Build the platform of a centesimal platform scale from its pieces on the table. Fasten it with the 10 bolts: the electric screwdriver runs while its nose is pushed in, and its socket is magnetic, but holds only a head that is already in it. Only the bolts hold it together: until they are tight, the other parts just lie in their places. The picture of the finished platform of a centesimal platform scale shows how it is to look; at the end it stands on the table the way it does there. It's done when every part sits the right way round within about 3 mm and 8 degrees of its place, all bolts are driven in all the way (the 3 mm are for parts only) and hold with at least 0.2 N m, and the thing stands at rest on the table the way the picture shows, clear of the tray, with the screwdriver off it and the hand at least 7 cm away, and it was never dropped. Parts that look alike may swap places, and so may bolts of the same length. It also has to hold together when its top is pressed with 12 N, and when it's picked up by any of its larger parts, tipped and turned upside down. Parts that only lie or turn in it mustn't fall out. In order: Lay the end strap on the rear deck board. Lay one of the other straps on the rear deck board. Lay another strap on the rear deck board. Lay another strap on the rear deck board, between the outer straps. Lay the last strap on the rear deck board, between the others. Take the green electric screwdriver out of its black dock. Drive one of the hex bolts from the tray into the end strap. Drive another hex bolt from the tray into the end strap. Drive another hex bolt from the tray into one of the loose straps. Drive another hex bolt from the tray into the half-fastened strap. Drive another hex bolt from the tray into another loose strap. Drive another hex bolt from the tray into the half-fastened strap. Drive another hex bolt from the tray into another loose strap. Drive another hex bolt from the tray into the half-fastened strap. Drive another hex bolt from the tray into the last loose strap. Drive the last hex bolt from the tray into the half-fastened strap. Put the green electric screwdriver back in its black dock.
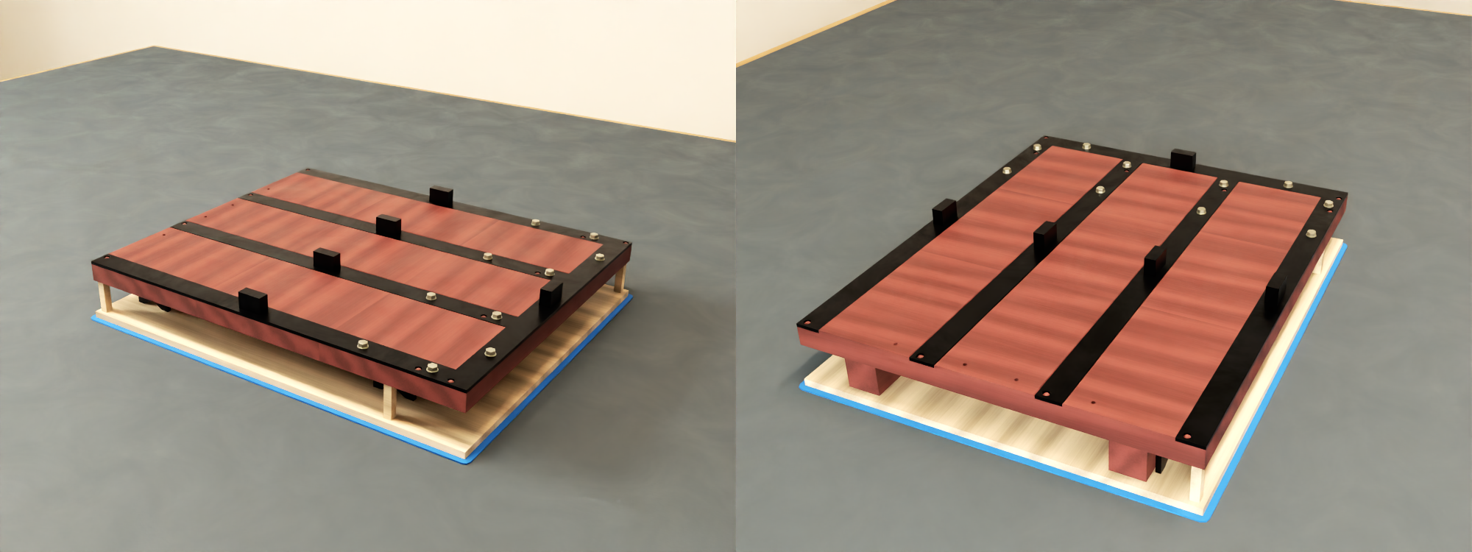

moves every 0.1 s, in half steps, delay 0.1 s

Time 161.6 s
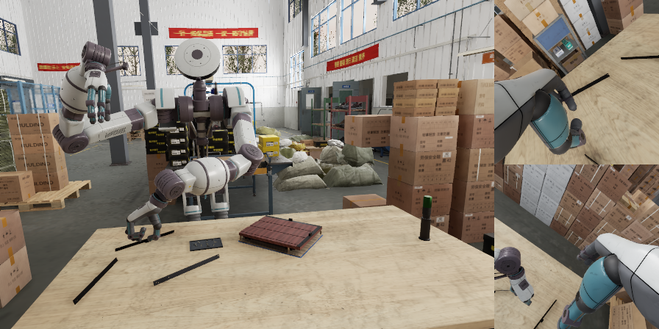C511 R370508519500600500522500403119t521487652i530630654m506630655e299530595 L396623516500600500600500501009t524463634i526422635m509446592e496563599

B507465487
B506467487
B506470488
B506472489
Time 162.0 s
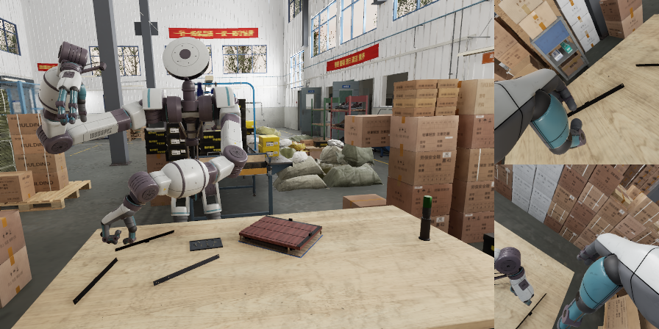C511 R349508515500600500518500402119t521487652i530630654m506630655e281530594 L375623512500600500600500497009t524463634i526422635m509446592e479563591

B505475490
B504477491
B504481492
B504484494
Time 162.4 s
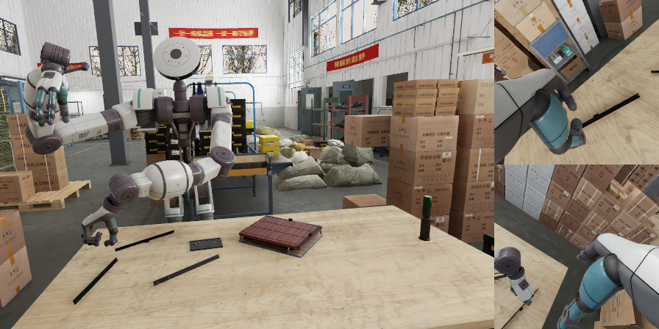C511 R334508513500600500516500401119t521487652i530630654m506630655e268530594 L360623509500600500600500494009t524463634i526422635m509446592e465563585

B503487495
B502490496
B501494497
hold
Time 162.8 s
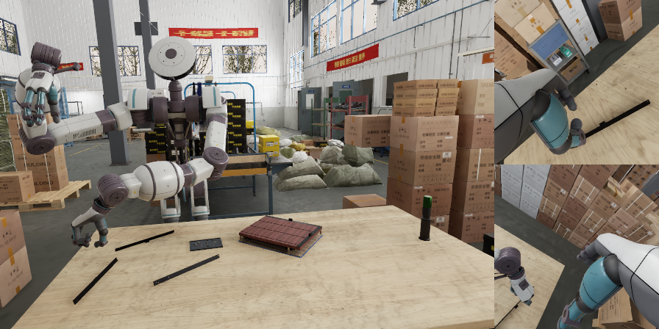C511 R328508513500600500514500401119t521487652i530630654m506630655e261530594 L354623508500600500600500493009t524463634i526422635m509446592e458563582

hold
hold
hold
hold
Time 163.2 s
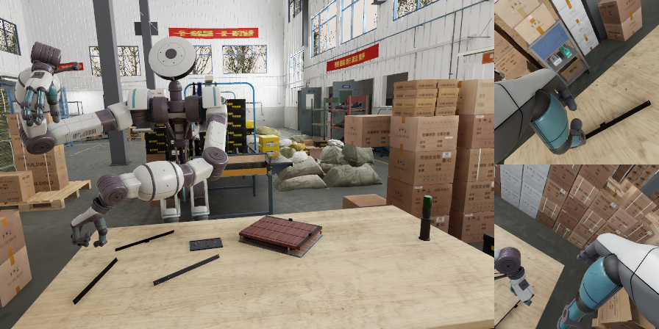C511 R327508513500600500514500401119t521487652i530630654m506630655e260530595 L353623508500600499600500492009t524463634i526422635m509446592e458563581

hold
hold
hold
hold
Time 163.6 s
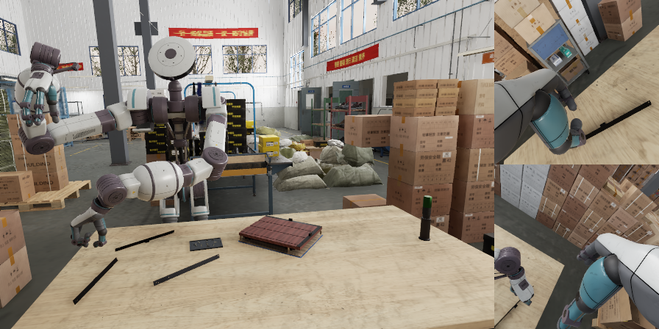C511 R327508513500600500514500401119t521487652i530630654m506630655e260530595 L353623508500600500600500492009t524463634i526422635m509446592e458563581

hold
hold
hold
hold
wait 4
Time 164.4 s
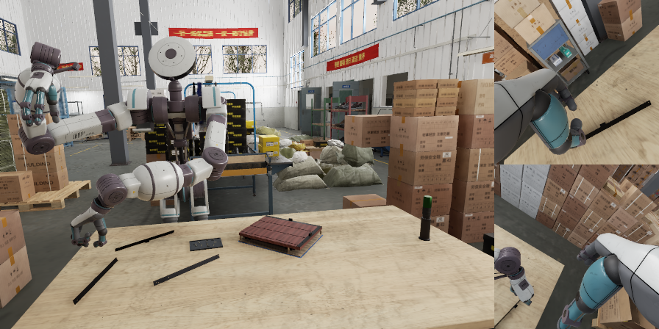C511 R327508513500600500514500401119t521487652i530630654m506630655e260530595 L353623508500600500600500492009t524463634i526422635m509446592e458563581

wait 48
L500498500
L500488500
L499476498
L499472498
L497480497t500502500i500498500
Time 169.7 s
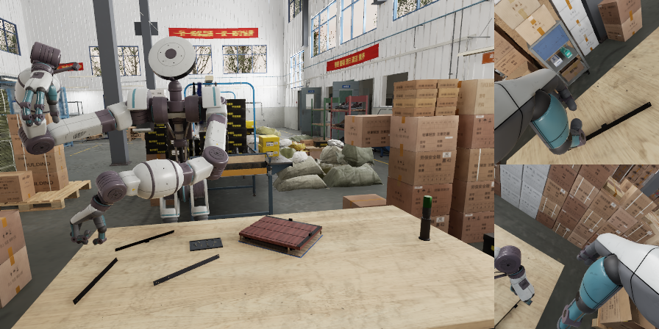C511 R327508513500600500514500401119t521487652i530630654m506630655e260530595 L353620508500600499600500492009t524463634i526422635m509446592e458562581

L495524497t500505500i499495500
L494572500e486504502
L496602501502500499500e488494495
L501594496i500499500e487484491
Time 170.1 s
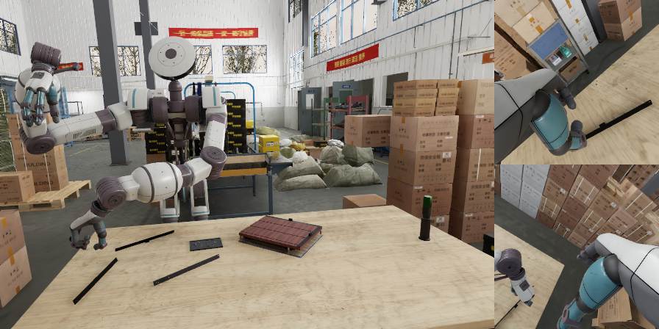C511 R327508513500600500514500401119t521487652i530630654m506630655e260530595 L352628508500600500600500492015t524467633i526417635m509445593e456562581

L501582498e484488494
L504568499e482498501
L502548499
L501532502
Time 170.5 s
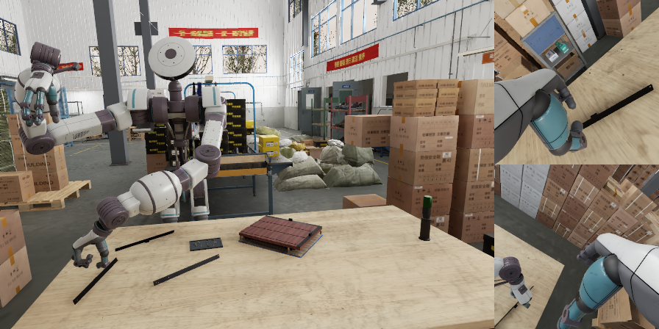C511 R327508513500600500514500401119t521487652i530630654m506630655e260530594 L352645507500600501600500492016t524467634i526417635m509445593e452560580

hold
L500504500500498500500
hold
L500502500
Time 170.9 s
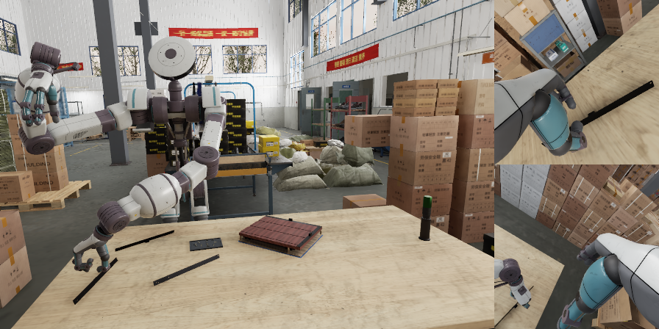C511 R327508513500600500514500401119t521487652i530630654m506630655e260530595 L352647507500600500600500493016t524467634i526417635m509445593e451562581

hold
L500500500
hold
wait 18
L500506500
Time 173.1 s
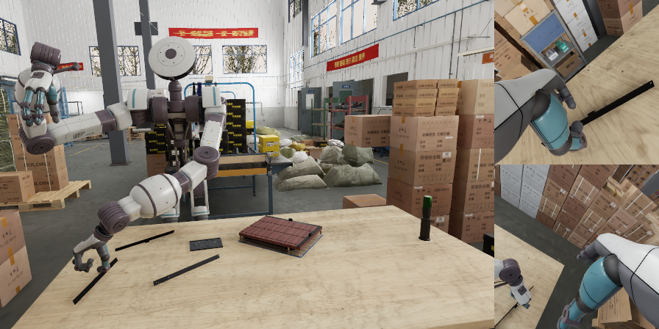C511 R327508513500600500514500401119t521487652i530630654m506630655e260530595 L352647507500600500600500493016t524467634i526417635m509445593e451562581

L500520500
L500530500
L500534500
L498530499
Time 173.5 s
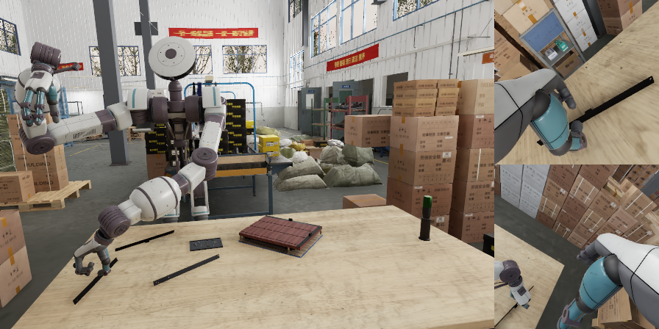C511 R327508513500600500514500401119t521487652i530630654m506630655e260530595 L352651507500600501600501493016t524467634i526417635m509445593e448564582

L499526498
L502522499
L502518499
L502514499
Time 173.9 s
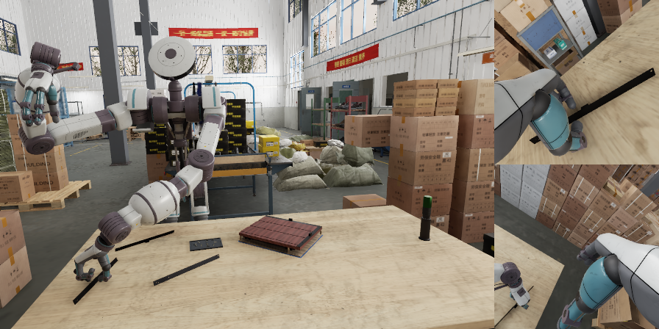C511 R327508513500600500514500401119t521487652i530630654m506630655e260530595 L352657507500600501600500493016t524467634i526417635m509445593e444566583

L504506499
L508500500
L510498499
L510498499
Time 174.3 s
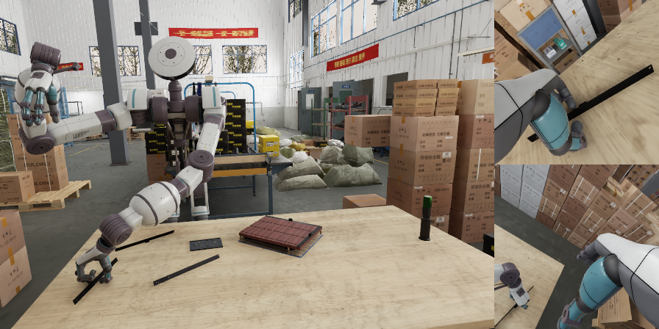C511 R327508513500600500514500401119t521487652i530630654m506630655e260530595 L354658507500600500600500493016t524467634i526417635m509445593e444566584

L508500500e514496496
L510500499
L512500499
L512500499
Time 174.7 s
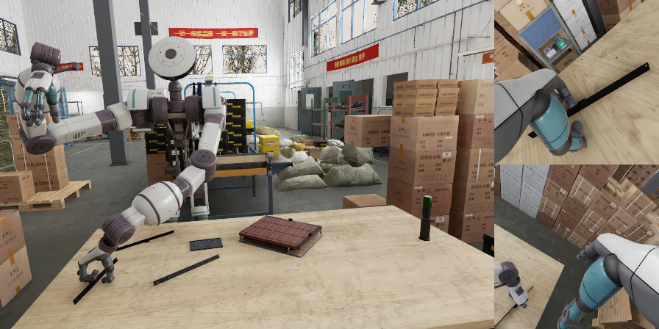C511 R327508513500600500514500401119t521487652i530630654m506630655e260530595 L356658507500600500600500493016t524467634i526416635m509445593e447566583

L510500499
L508500500
L508502500
L508498500
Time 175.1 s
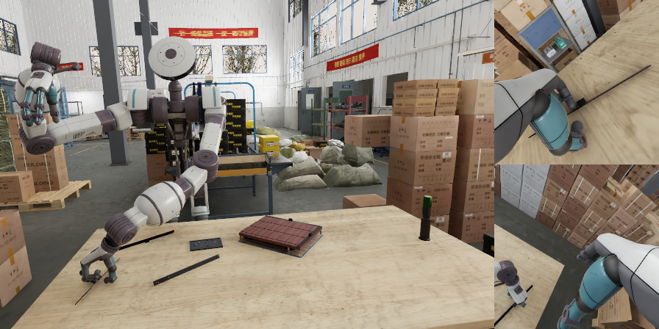C511 R327508513500600500514500401119t521487652i530630654m506630655e260530595 L358658507500600500600500493016t524467634i526416635m509445593e449566583

L506490500
L504476499
L504462499
L500456500
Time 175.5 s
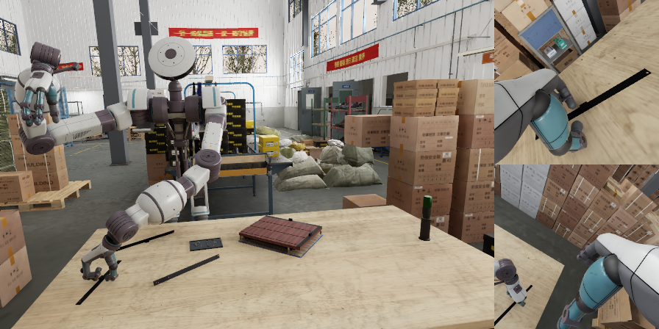C511 R327508513500600500514500401119t521487652i530630654m506630655e260530595 L359655507500600500600500493016t524467634i526416635m509445593e452566583

L500462500
L502474499500500500500
L502488499
hold
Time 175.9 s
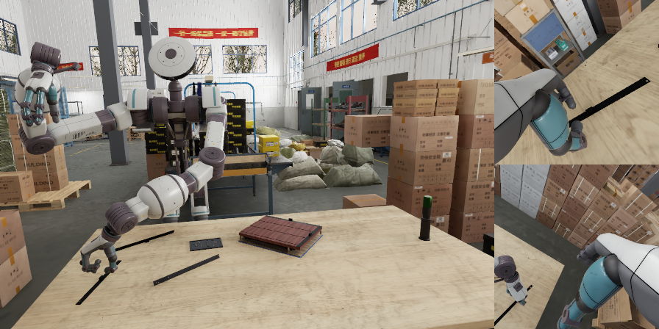C511 R327508513500600500514500401119t521487652i530630654m506630655e260530595 L359648507500600500600500493016t524467634i526416635m509445593e457563581

hold
hold
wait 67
L500494500e503490495
L500480500
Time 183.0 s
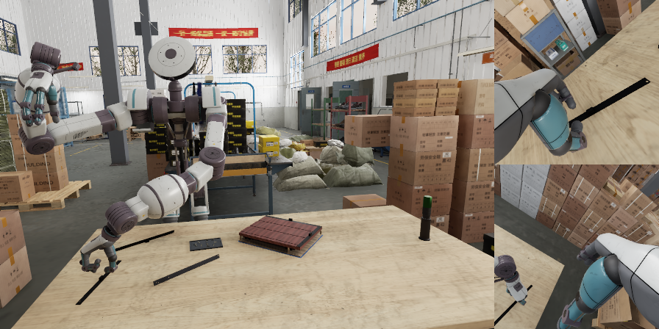C511 R327508513500600500514500401119t521487652i530630654m506630655e260530595 L359648507500600500600500493016t524467634i526416635m509445593e457563581

L500460500
L497440503501498502500
L492444510502494508500t500497500i500503500
L484476525502488514500t500499500i500501500
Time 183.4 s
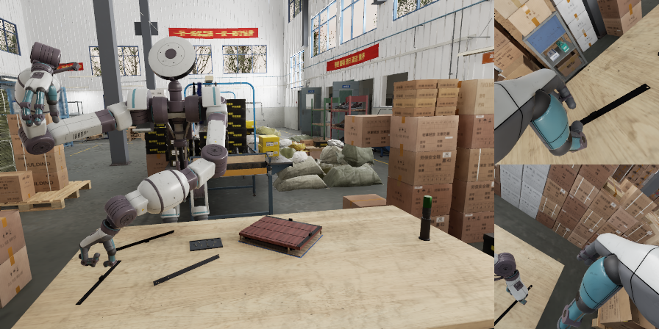C511 R327508513500600500514500401119t521487652i530630654m506630655e260530595 L359640507499600500600501494016t524467634i526416635m509445593e461559579

L481522532502486516500t500496499i500503499m500500499
L485552522503490512500t500493498i501506498m500501496e508540523
L494556508502496506500t501491497i502508497
L496546501t501493497i501507497m500500496
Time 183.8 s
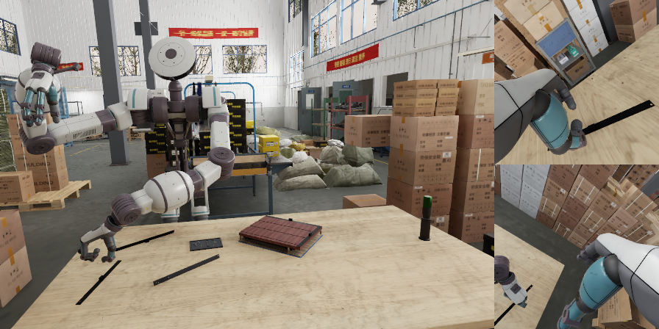C511 R327508513500600500514500401119t521487652i530630654m506630655e260531595 L355640512491600501600509501012t524465633i526419635m509445592e466564583

L498530501t501495498i501505498m500500496
L500512500t500497499m500500496
Lt499506503i499495503m500500503
Lm500500507
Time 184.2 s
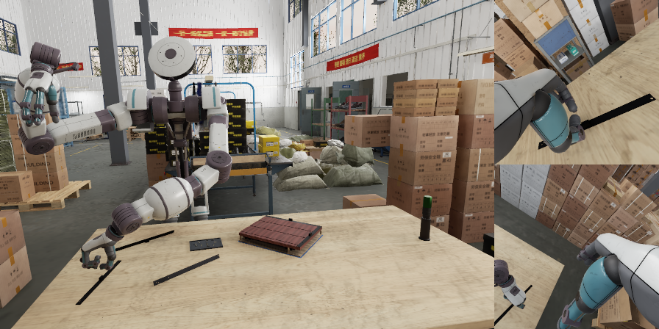C511 R327508513500600500514500401119t521487652i530630654m506630655e260530595 L355648512489599501599511502000t525455630i528428632m509446586e464568584

hold
L500502500
hold
hold
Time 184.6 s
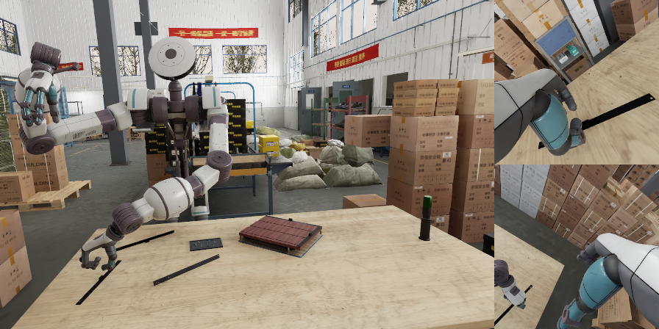C511 R327508513500600500514500401119t521487652i530630654m506630655e260530595 L355648512489599501599511502008t524462633i526422635m509446592e464568584

hold
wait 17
L500504500
L500514500500498500500
L498526501
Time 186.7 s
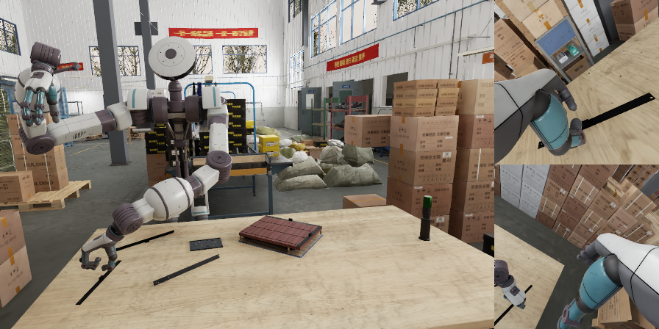C511 R327508513500600500514500401119t521487652i530630654m506630655e260530595 L355649512489599501599511502008t524462633i526422635m509446593e463568584

L498530501
L499528498
L499524498
L500522500
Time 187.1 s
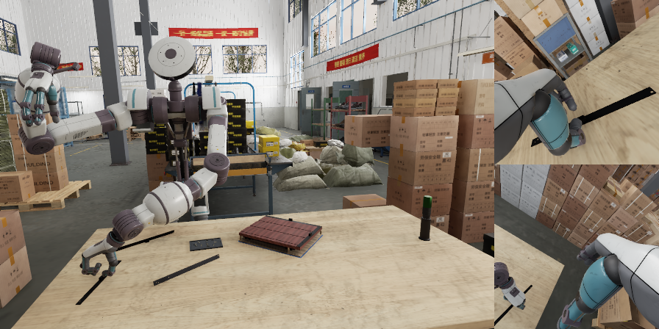C511 R327508513500600500514500401119t521487652i530630654m506630655e260530595 L355655512489599501599511503008t524462633i526422635m509446593e461570586

L501520502
L500516500
L500508500
hold
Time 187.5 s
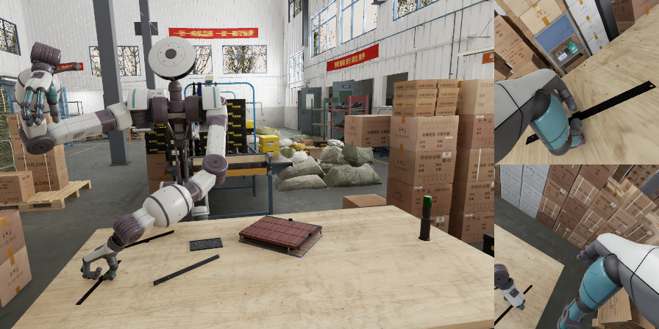C511 R327508513500600500514500401119t521487652i530630654m506630655e260530595 L355658512489599501599511503008t524462633i526422635m509446593e458572587

hold
Lt500496500i500502500
Lt500494500i500504500
hold
Li500504500
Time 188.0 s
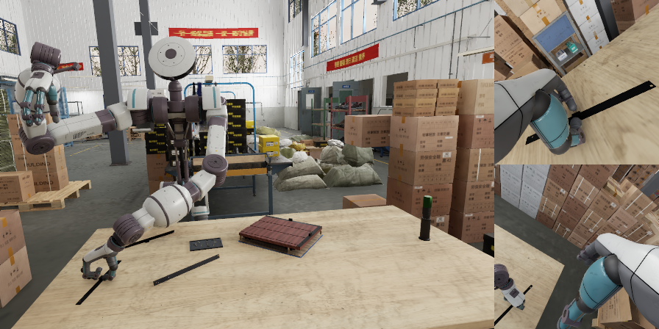C511 R327508513500600500514500401119t521487652i530630654m506630655e260530595 L355658512489599501599511503004t524460633i526423635m509446593e458572587

Lt500498500i500504500
Lt500503500i500504501
Li500504500
Li501505500
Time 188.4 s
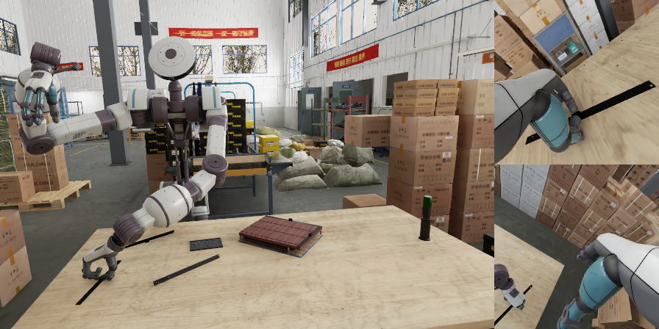C511 R327508513500600500514500401119t521487652i530630654m506630655e260530595 L355658512489599501599511503000t524457633i527428635m509446593e458572587

Li501505500
Lt500498500i500501500
Lt500496499i500501499m500500499
Lt501493498i501503497m500500496
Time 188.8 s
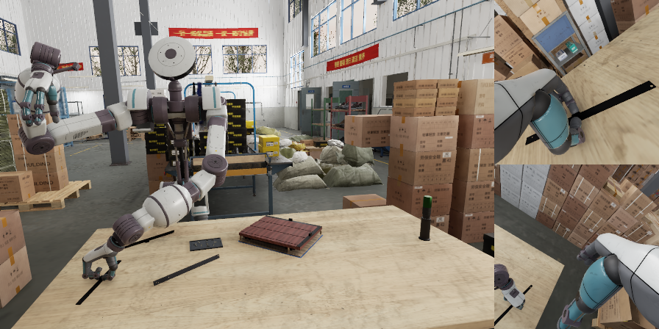C511 R327508513500600500514500401119t521487652i530630654m506630655e260530595 L355658512489599501599511503000t524460633i528432636m509446593e458572587

Lt501491496i501507495
L500500500i501507496m500500496
Lt501492497i501508496m500500496
Lm500500496
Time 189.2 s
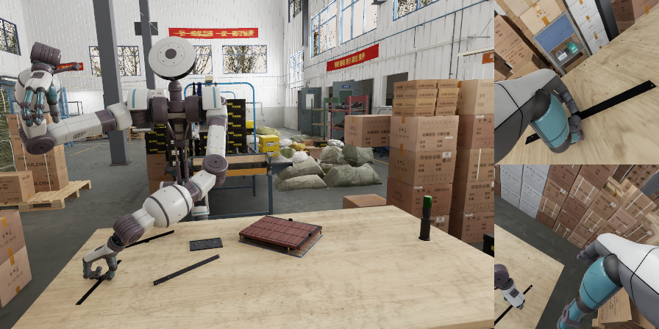C511 R327508513500600500514500401119t521487652i530630654m506630655e260530595 L355658512489599501599511503000t524456632i528432634m509446589e458572587

Lm500500496
Lm500500496
L500500500m500500496
Lm500500496
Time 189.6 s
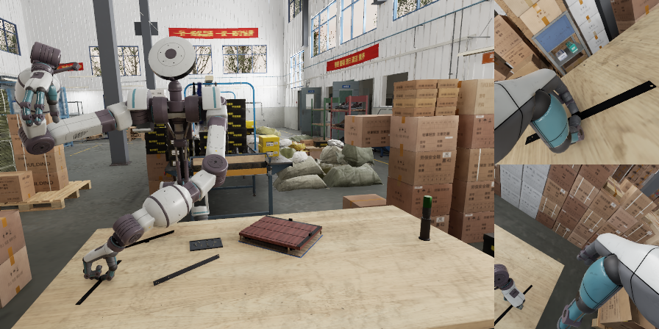C511 R327508513500600500514500401119t521487652i530630654m506630655e260530595 L355658512489599501599511503000t524456633i528433635m509446584e458572587

Lm500499497
Lm500499498
hold
L500496500m500499499e505494497
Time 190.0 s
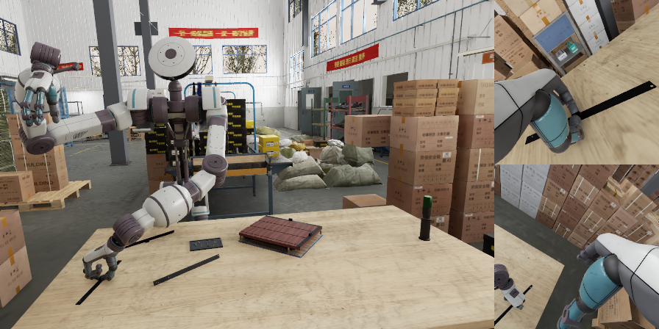C511 R327508513500600500514500401119t521487652i530630654m506630655e260530595 L355658512489599501599511503000t524456633i528433635m509445579e458572587

L502484501
L511468503501498502500
L534452510501496502500
L558442518501492502500e602478502
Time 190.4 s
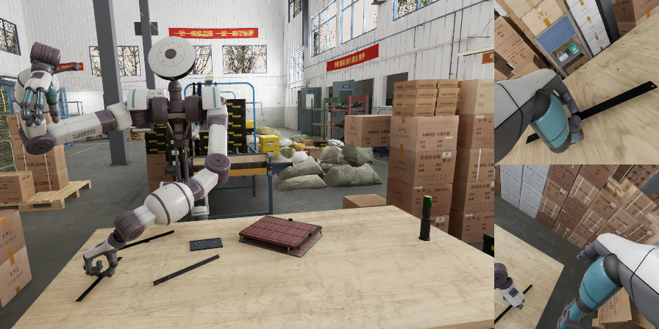C511 R327508513500600500514500401119t521487652i530630654m506630655e260530594 L356654512489599501599511504000t524456633i528433635m509444579e462571586

L582442528499486502500
L596450537499482502500
L604462541501480504500e638482536
L605468539501480504500
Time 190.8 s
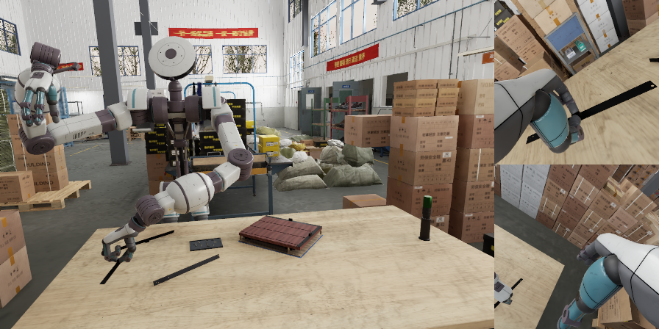C511 R327508513500600500514500401119t521487652i530630654m506630655e260530595 L374643519488599498598512515000t524456633i528433635m509444579e487567589

L607474538501480504500
L608480540501480504500e615482559
L610482540501480504500
L609480538501480502500
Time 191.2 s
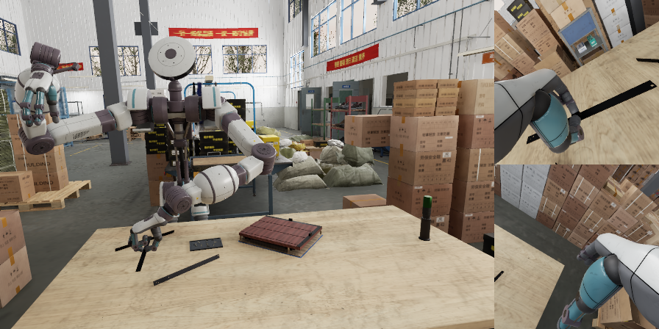C511 R327508513500600500514500401119t521487652i530630654m506630655e260531595 L396638527486599495595515529000t524456633i528433635m509444579e513563600

L609484538501480502500
L609484536501480502500e590474574
L609486538501480502500
L607484538499482502500
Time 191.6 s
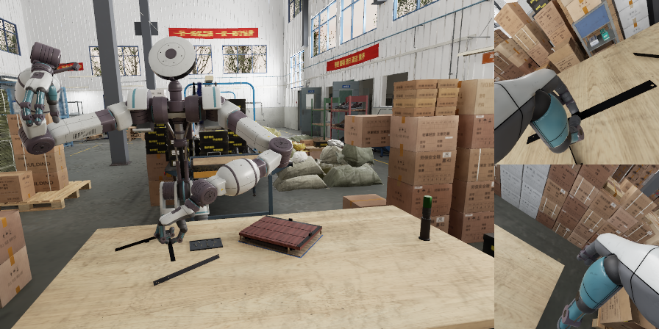C511 R327508513500600500514499401119t521487652i530630654m506630655e260530595 L419634535485599492589516543000t524456633i528433635m509444579e534558615

L608488540499482502500
L609488538499480502500
L609492538499480502500e566462586
L610496540499480502500
